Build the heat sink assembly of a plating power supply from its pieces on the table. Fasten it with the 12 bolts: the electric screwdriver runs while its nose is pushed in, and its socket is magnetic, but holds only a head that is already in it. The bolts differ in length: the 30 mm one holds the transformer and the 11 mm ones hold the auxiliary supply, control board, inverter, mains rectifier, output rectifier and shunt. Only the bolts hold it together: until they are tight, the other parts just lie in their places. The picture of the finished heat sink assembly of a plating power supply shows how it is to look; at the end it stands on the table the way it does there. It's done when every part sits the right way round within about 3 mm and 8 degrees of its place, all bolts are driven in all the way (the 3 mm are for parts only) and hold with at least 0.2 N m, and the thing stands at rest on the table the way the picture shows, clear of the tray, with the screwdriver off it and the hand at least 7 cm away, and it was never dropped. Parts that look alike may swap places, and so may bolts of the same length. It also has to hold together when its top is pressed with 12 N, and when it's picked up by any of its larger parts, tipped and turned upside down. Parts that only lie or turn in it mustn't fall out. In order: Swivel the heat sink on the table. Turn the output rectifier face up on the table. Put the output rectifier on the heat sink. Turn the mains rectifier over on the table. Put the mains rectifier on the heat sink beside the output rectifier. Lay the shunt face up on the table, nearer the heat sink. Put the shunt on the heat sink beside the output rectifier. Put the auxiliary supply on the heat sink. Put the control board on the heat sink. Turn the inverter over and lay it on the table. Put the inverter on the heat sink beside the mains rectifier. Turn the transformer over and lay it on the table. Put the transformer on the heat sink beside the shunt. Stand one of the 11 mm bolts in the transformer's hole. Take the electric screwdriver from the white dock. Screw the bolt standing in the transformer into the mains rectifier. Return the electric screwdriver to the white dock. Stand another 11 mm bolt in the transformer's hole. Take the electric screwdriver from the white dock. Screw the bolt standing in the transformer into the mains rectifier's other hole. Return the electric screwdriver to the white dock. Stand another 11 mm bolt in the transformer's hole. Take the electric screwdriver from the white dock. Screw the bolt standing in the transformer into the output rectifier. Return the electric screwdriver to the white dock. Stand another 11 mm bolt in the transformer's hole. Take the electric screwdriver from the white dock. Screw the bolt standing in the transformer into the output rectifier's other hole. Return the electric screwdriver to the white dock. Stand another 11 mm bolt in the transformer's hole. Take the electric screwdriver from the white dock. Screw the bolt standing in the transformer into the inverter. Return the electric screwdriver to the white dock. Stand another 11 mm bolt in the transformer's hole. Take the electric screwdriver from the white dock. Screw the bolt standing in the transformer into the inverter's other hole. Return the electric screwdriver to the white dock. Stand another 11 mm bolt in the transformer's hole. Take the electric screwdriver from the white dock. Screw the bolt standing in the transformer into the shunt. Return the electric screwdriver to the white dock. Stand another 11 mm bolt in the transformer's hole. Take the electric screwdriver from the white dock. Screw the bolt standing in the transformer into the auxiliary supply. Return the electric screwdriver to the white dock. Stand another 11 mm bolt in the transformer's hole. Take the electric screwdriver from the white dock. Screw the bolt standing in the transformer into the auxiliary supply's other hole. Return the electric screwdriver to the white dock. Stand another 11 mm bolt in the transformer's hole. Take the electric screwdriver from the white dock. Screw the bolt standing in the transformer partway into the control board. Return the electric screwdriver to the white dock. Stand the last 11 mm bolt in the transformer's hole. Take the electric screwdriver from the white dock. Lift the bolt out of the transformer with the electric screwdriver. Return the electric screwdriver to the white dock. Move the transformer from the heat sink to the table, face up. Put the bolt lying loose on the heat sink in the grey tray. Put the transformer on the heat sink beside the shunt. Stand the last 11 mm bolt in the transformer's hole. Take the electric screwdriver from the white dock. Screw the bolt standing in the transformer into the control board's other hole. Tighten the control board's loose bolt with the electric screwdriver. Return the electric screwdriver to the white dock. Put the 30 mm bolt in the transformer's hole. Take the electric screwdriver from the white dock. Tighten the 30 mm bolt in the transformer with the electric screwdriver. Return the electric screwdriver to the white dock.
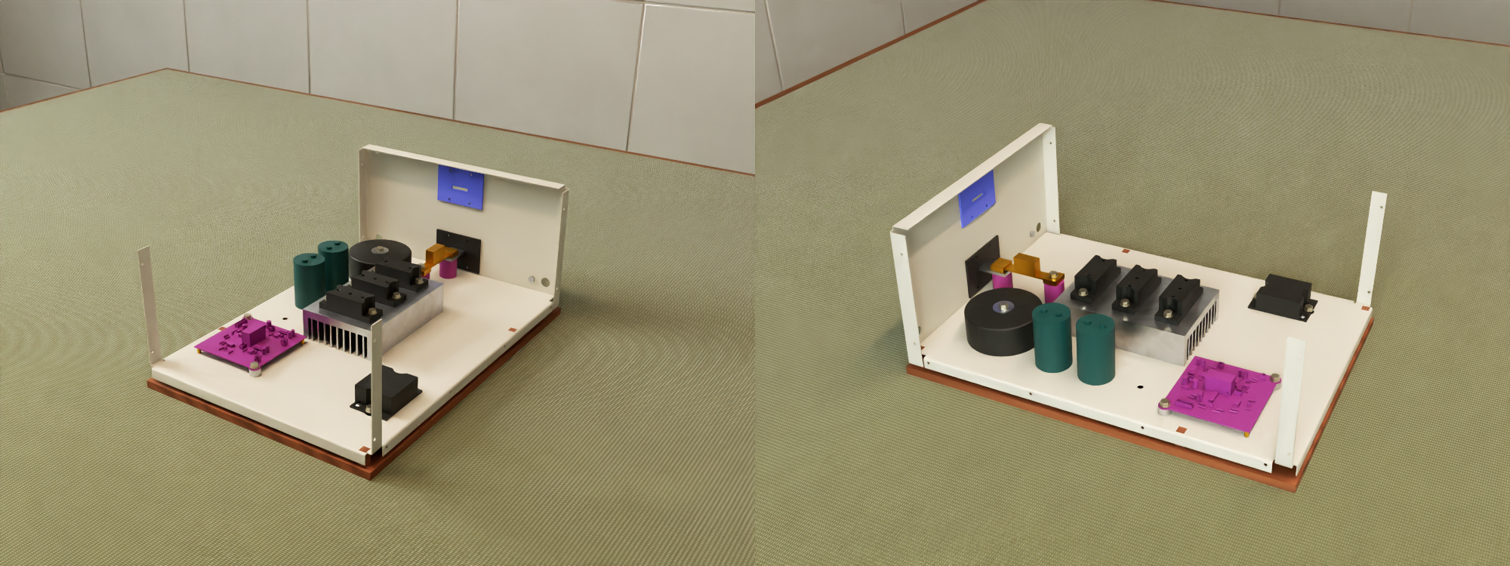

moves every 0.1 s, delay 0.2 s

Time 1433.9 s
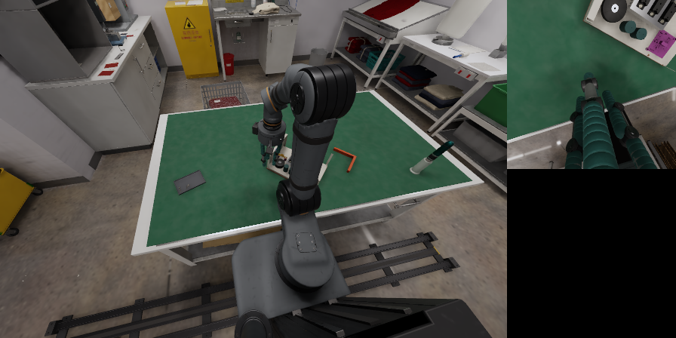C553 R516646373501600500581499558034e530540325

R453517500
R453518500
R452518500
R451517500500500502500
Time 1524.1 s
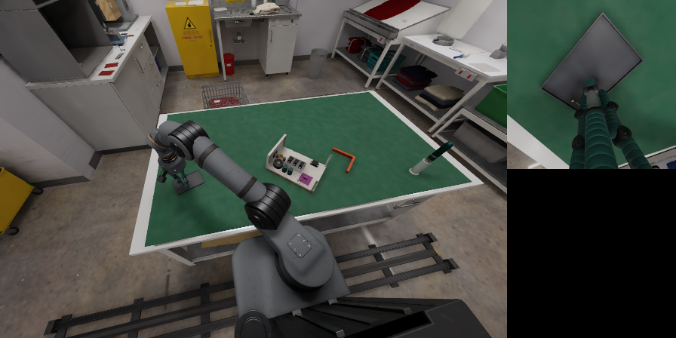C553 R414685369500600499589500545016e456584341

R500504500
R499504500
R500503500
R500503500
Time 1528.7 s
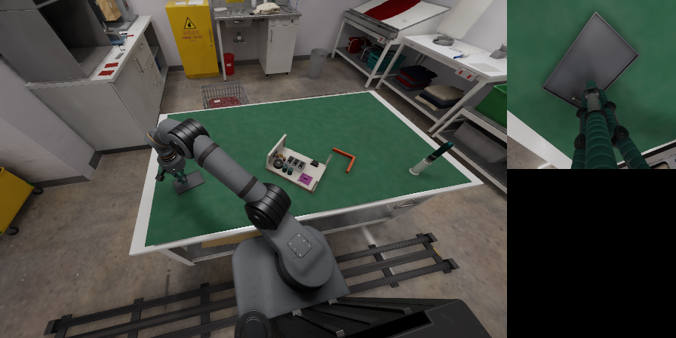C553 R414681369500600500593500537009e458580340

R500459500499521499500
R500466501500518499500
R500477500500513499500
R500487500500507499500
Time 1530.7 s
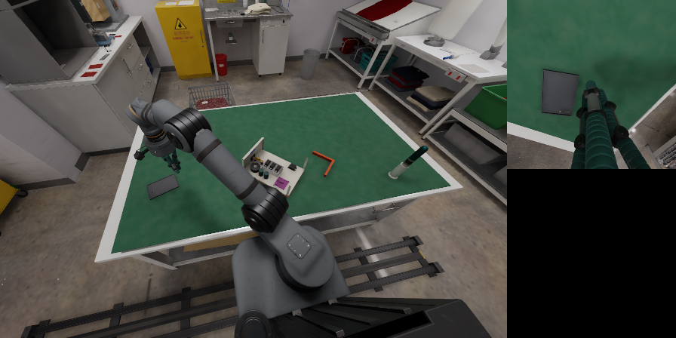C553 R414655369500600499600500494009e458570335

B498434500
B498436500
B499440500
B499445499
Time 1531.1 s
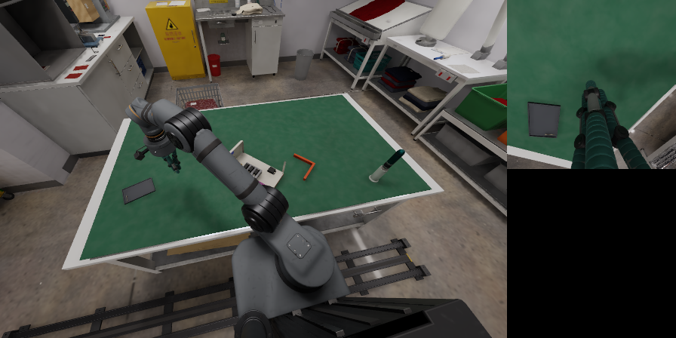C553 R414655369500600499600500494009e461570336

B499452499
B499459500
B499468500
B500477500
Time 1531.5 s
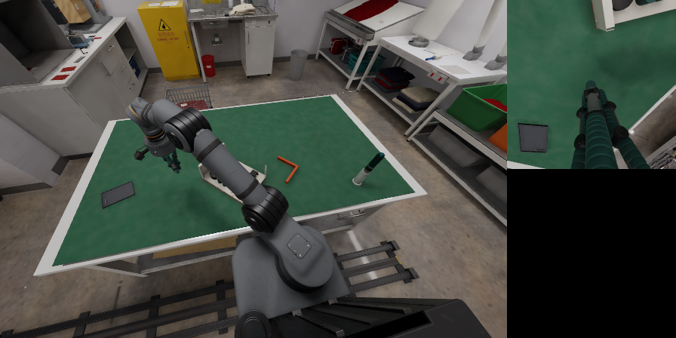C553 R414655369500600499600500494009e459570336

B500488500
hold
hold
hold
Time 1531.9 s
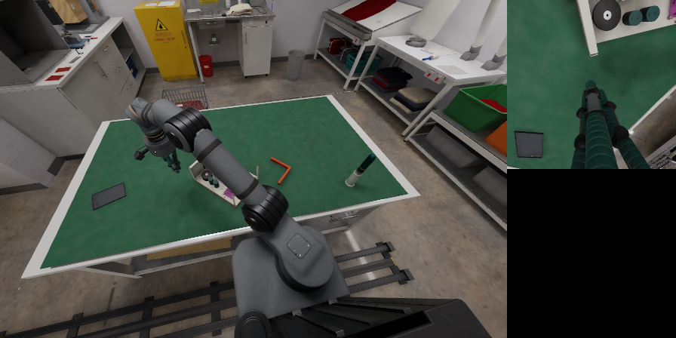C553 R414655369500600499600500494009e461570336

hold
hold
hold
hold
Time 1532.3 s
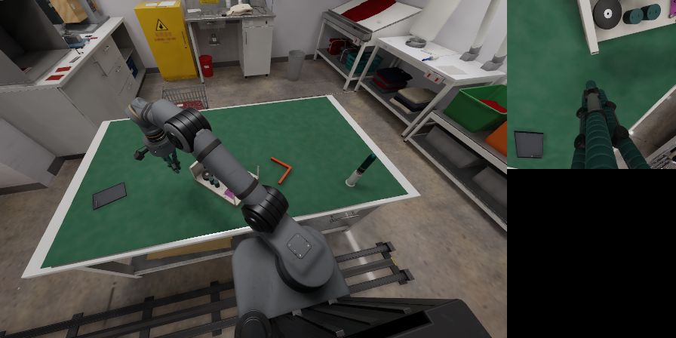C553 R414655369500600499600500494009e461570336

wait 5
R501500500
R505500501501500500500
R511500503502500499500
R518500505507500495500
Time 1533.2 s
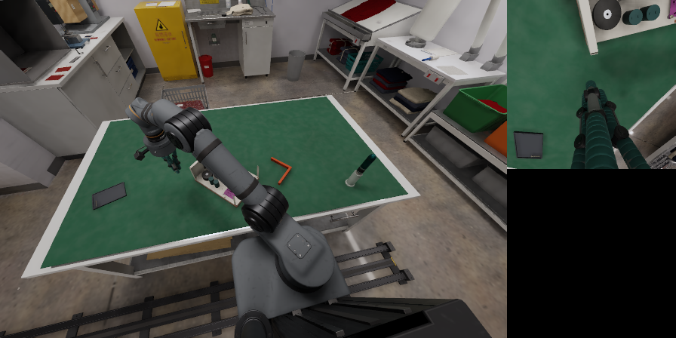C553 R414655369500600500600500494009e461570336

R524500506514500490500
R525499504522500484500
R524499504529500480500
R522498507533500478500
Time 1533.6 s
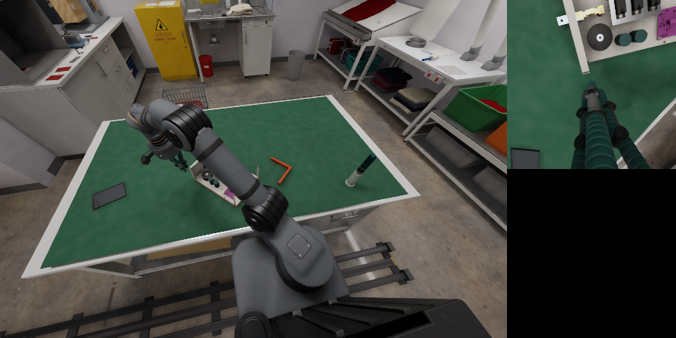C553 R423655371510598515599491493009e463565332

R523498510533500478500
R521503513528500481500
R518510513522499485500
R515519512515500490500
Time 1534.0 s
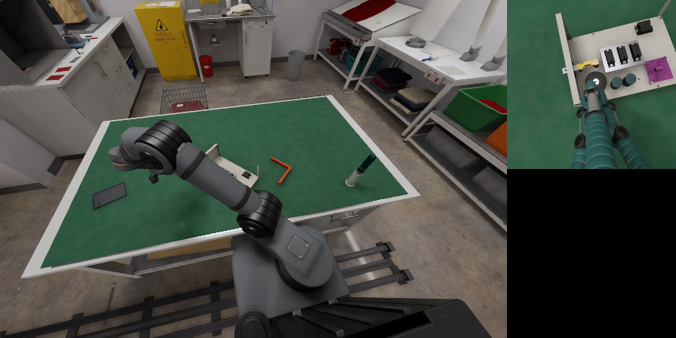C553 R434655375537574555593466483009e454566318

R510526509509500494500
R507528508505500497500
R505526507503499498500
R504519505
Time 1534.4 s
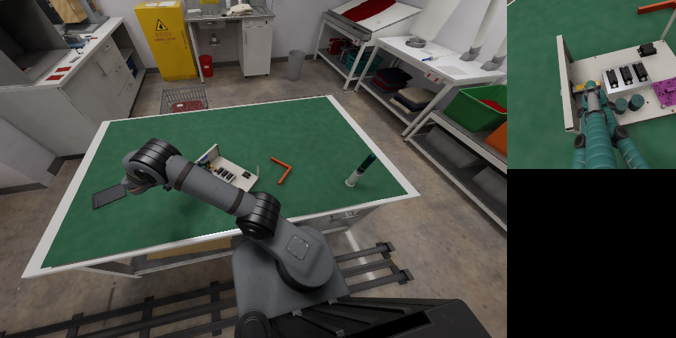C553 R439664380546557568587458475009e445578317

R503512502
R502506501500500500500
hold
hold
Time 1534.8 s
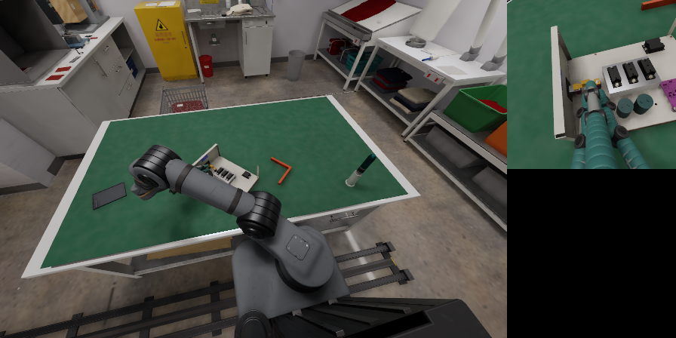C553 R441671382547554570587458475009e442585318

hold
hold
hold
hold
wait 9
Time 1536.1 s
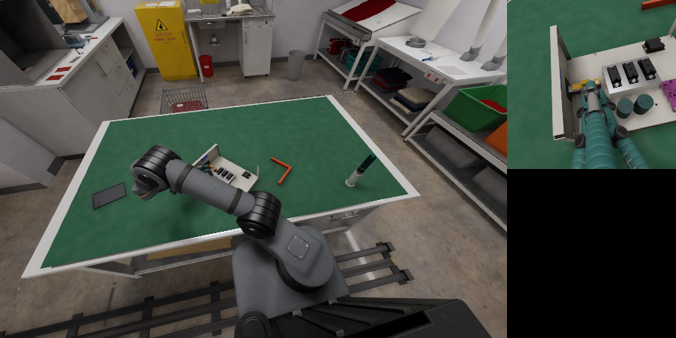C553 R441671382547554570587458475009e442586319

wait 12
R500500500501500500500
R499501500502500499500
R499502499503500498500
R499503499504500497500
R499504498505500497500
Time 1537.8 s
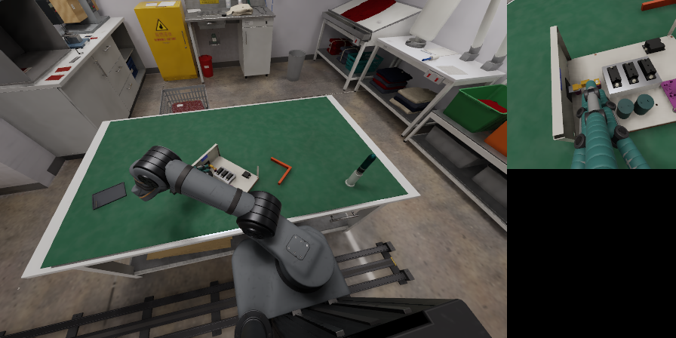C553 R441672382547553570587458474009e441587318

R499504498506500497500
R499504498506500497500
R499504499505499496500
R499504499505499496500
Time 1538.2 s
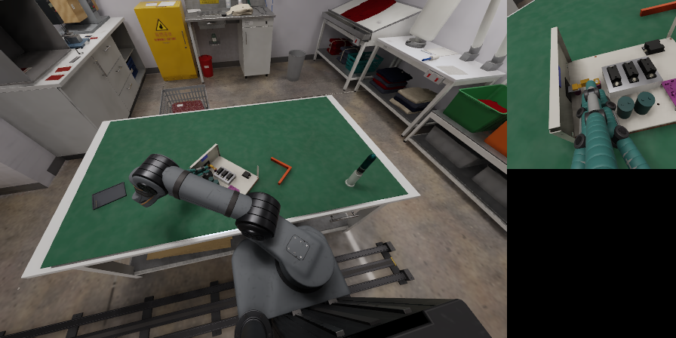C553 R441673381549546574585456471009e438592316

R499504498506500497500
R499504498505500497500
R499504499504499497500
R500504500
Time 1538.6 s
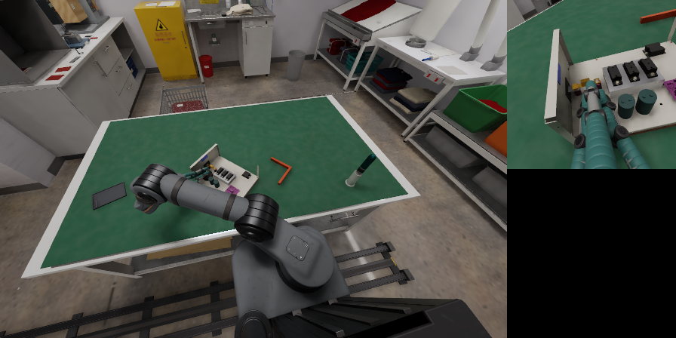C553 R440675381551537577582454467009e436600314

R500503500
R500502500
hold
R500501500
